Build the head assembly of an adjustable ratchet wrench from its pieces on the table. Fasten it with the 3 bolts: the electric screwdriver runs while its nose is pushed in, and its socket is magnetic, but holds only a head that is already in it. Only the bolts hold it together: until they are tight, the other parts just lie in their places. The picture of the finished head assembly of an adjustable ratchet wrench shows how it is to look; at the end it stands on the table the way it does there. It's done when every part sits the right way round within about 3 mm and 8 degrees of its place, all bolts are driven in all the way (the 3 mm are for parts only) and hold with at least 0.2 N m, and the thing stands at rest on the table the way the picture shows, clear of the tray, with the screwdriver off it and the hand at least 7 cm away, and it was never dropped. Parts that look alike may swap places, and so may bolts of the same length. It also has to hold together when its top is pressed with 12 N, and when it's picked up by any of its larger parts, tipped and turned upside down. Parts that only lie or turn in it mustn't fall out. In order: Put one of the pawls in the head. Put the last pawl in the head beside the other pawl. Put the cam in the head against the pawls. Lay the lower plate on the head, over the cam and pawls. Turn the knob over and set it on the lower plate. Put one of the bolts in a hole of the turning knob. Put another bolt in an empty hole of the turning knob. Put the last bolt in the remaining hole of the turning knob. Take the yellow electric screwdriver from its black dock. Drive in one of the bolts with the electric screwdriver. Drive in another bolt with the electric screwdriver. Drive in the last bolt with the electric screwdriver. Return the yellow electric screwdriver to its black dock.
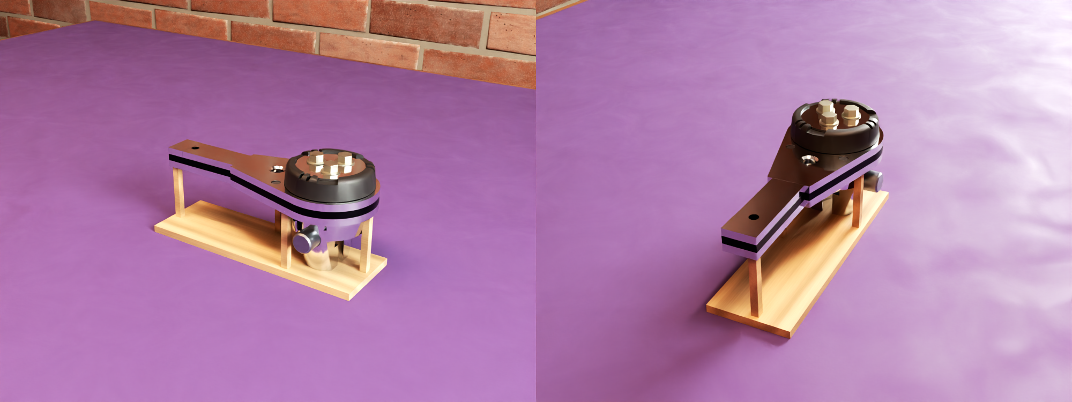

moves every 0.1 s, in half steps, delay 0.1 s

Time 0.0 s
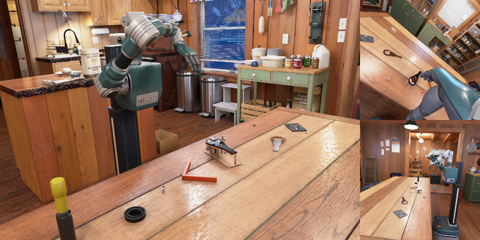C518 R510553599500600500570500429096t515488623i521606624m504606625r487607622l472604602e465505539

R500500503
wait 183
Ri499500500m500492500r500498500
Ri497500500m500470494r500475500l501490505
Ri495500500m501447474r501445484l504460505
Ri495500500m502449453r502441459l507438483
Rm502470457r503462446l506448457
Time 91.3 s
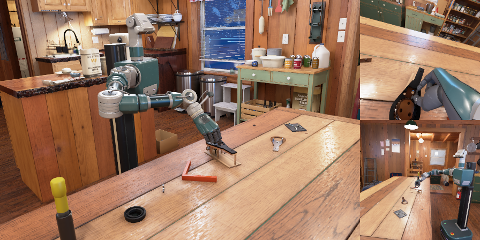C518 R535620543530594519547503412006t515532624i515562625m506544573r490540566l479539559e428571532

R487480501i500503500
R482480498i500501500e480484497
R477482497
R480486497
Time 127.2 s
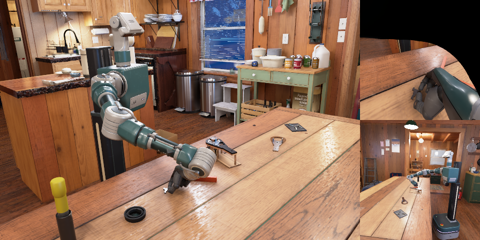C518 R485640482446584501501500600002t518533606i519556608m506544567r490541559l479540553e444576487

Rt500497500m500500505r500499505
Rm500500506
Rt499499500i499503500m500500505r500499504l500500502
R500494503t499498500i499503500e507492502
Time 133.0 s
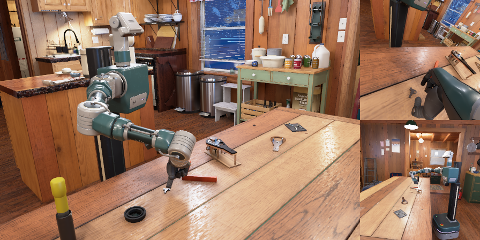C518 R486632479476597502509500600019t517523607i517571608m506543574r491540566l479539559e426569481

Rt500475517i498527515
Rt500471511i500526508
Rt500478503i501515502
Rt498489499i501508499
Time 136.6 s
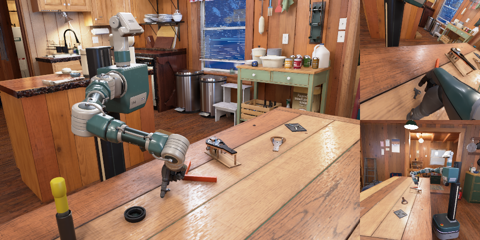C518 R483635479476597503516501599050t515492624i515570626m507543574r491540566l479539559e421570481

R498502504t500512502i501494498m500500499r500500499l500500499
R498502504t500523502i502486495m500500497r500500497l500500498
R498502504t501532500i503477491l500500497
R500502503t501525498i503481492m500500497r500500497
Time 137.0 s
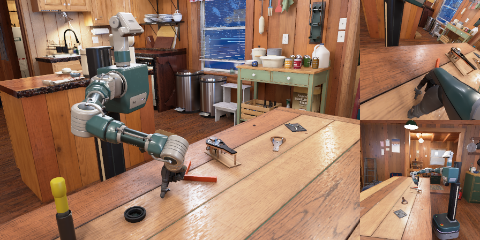C518 R483635480476597503517501599027t515508627i517557622m507543572r491540564l479539558e421570481

R500502503t501517497i502488495m500500497r500500497l501500498
R500502503t501521492i501492498m500500497l501501498
R499502501m500500497r499500497l500501498
Rt501513494m500500497r499500497l500500498
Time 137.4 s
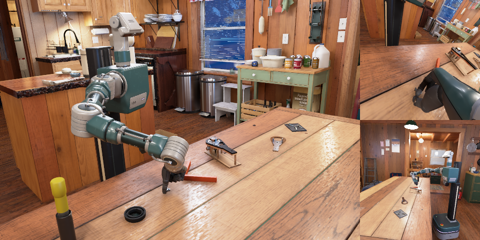C518 R483636480476597503517501599000t516533623i520541617m507543569r491540561l479540555e421571481

R500500503t501511496i499497499m500500497l500500498
Rt501508497i498500500m500500497r500501497l500501498
R500500503t501504499i498502502m500500497l500501498
Rt500500502i496519507m500501505r500500505l500499505
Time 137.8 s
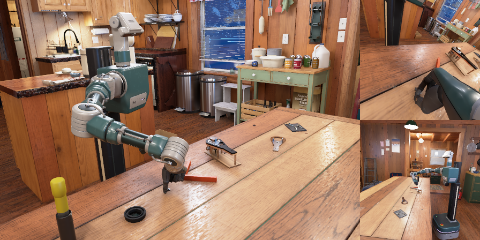C518 R483637480476597503517501599000t515533622i519542618m507544565r490540558l479541552e421571481

Ri497519507m500500508
Rt500500502
Rt500499502i498510503m499501503r500500502
Ri498510503m499500502r500500502l500500502
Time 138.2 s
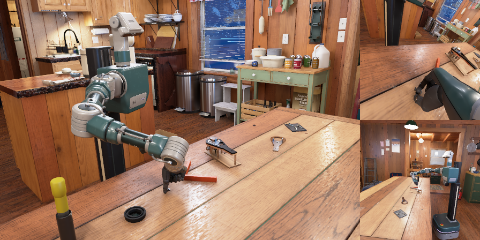C518 R483636479476597503517501599001t515534624i517555624m506544572r490540563l479539558e421571481

Ri498511503r500500502
Ri498511503r500500502
R498504504t500498500i498512502
hold
Ri498512502
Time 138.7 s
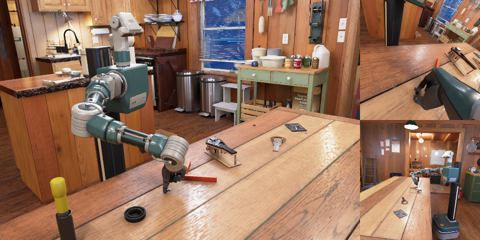C518 R483636479476597504517500599004t515532625i516559625m506544574r490540566l478539559e421571481

Rt500500499
R497502503i498511503
Rt500501500i500497500
Ri501493499
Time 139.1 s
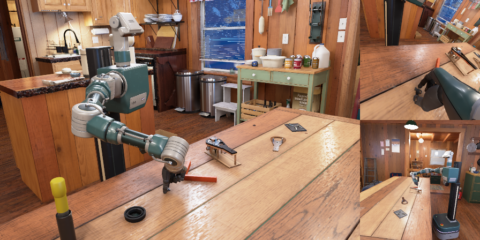C518 R483636480476597503517501599009t515532624i514569627m506544574r490540566l478539559e421571481

R500498503t500504500i502488498
Rt500505500i501490499
Rt500505500i500497500
Rt500501500i500498500
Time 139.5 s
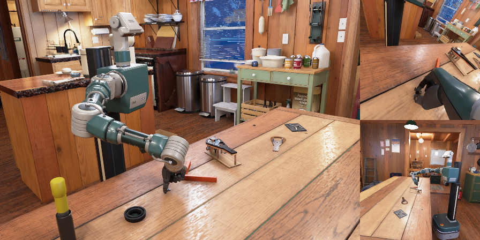C518 R483636480476597503517501599002t515535625i516559626m506544574r490540566l478539559e421571481

Rt500505498i501494498
Rt501510496i502488496m501500497r500500497l501500498
Rt502514495i503484494
Rm500500497r500500497l501500497
Rm500500497r500500497
Rm500500497l500500498e493546507
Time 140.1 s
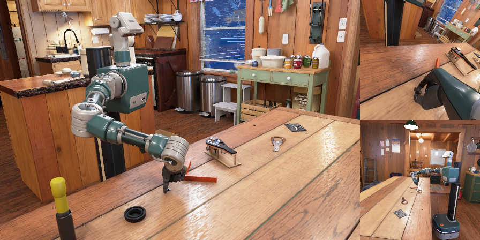C518 R483636480476597504517500599002t515535624i517558626m506544571r490540563l479539557e421571481

Rm500500497r500500497l500500498
Rt501515495m500500497r500500497l500500498
Rm500500497l500501498
Rm500500497r500501497l500501498
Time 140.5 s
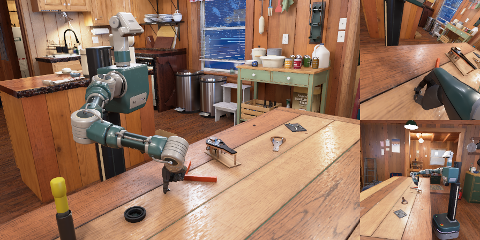C518 R483636480476597503517501599002t515534625i517558626m506544567r490540559l479539554e420576481

Rm500500497l500501498
Rm500501498l500501498
Rm500501498r500501499
Rl500501499
Rr500502499
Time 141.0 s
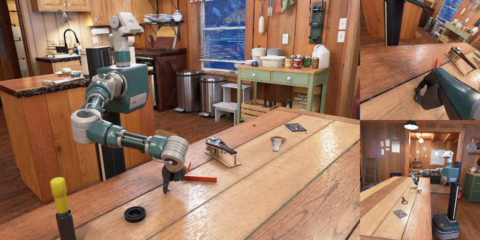C518 R483636480476597503517501599002t515534625i517558626m506545563r490542556l478542551e420576481

hold
hold
Rr499501500
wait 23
R498494504
R498486504
R501472507499500501500
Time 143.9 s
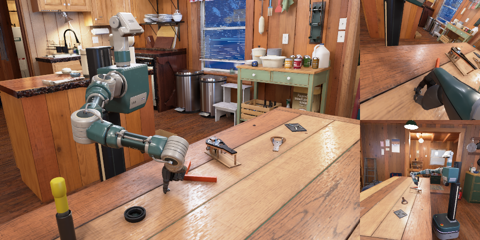C518 R483635480476597503517501599002t515534625i517558626m506545563r490543556l478542551e420576481

R504460516498498504500
R509450524498494510500
R513444534501490516500
R517440547499488520500
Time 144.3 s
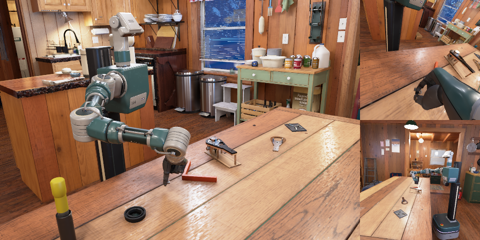C518 R484627483471596502514502599002t515534625i517558626m506545563r490543556l478542551e423573481

R518438554498486524500
R520438556495484527500e561470509
R517446553495484527500e559460510
R513452546497488523500e548458510
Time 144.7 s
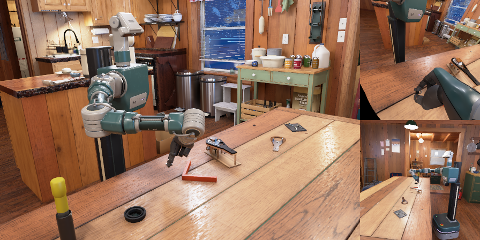C518 R488614494455589496502506600002t515534624i517558626m506545563r490543556l478542551e435567483

R508464537498492516500e535462508
R504474524498494510500
R502486514e515480505
R500496506500500503500
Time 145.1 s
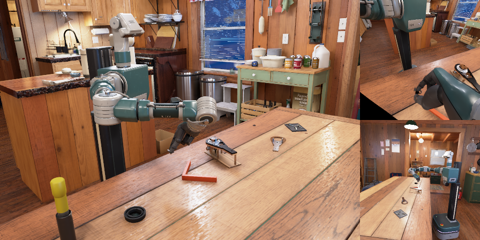C518 R489606500446584491495507600002t514534624i517558626m506545563r490543556l478542551e440561484

hold
hold
hold
hold
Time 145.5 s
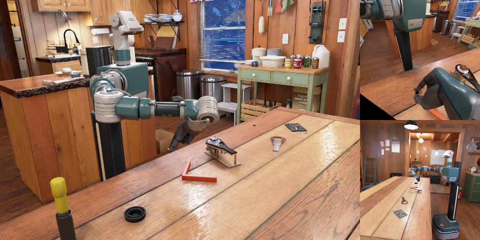C518 R489606500445583492495507600002t514534624i517558626m506545563r490543556l478542551e440561484

hold
hold
R500498503
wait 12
B501501502
B504508513
B508519530
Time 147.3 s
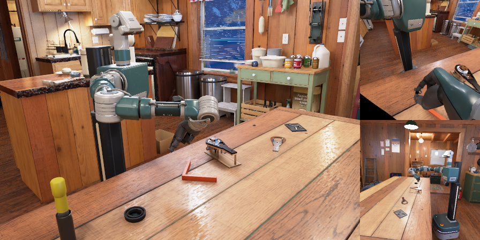C518 R491606501446583491494507600002t514534624i517558626m506545563r490543556l478542551e443561485

B513530547
B516538559
B517541565
B516540563
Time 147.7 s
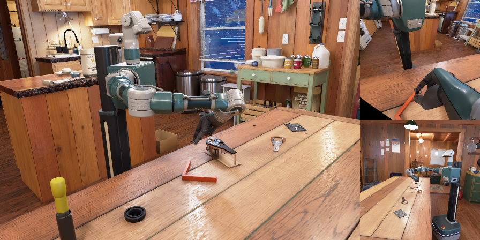C518 R521606526447583482478507597002t514534624i517558626m506545563r490543556l478542551e475561501

B514535554
B511526541
B506514524
hold
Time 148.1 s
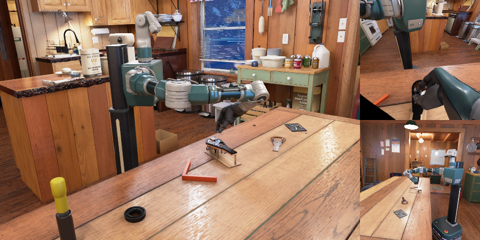C518 R540606548450583475465507593002t514534624i517558626m506545563r490543556l478542551e498560518

hold
hold
hold
hold
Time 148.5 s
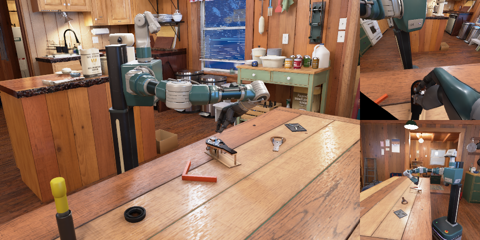C518 R539606546450583476466507594002t514534624i517558626m506545563r490543556l478542551e497561517

hold
hold
hold
hold
hold
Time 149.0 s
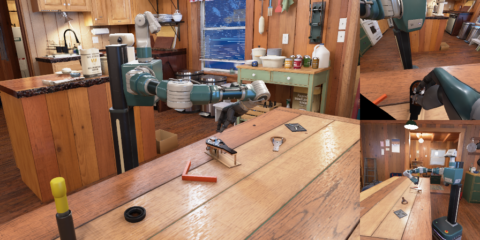C518 R540606547450583476466507594002t514534624i517558626m506545563r490543556l478542551e497561517

hold
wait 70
R499500501e501492501
hold
Re503486503
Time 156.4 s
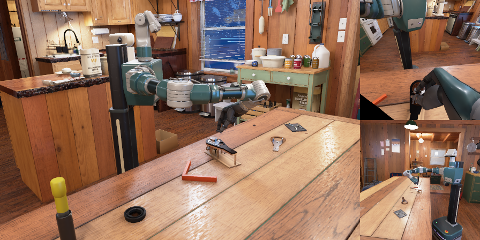C518 R540606547450583476466507594002t514534624i517558626m506545563r490543556l478542551e498559517

hold
R498500504e503482503
Re504482504
Re504478504
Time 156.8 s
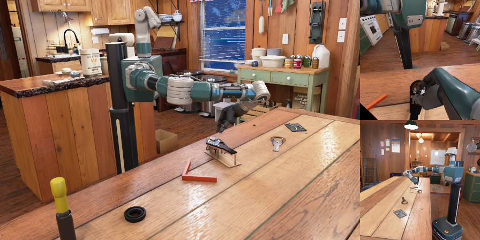C518 R540606547450583476466507594002t514534624i517558626m506545563r490543556l478542551e498555518

Re504480504
Re504480504
Re504478504
Re506476506
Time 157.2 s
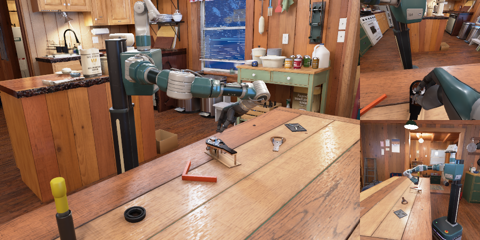C518 R540607547450583476466507594002t514534624i517558626m506545563r490543556l478542551e499551519

Re504476507
Re505476509
Re507476510
Re507474510
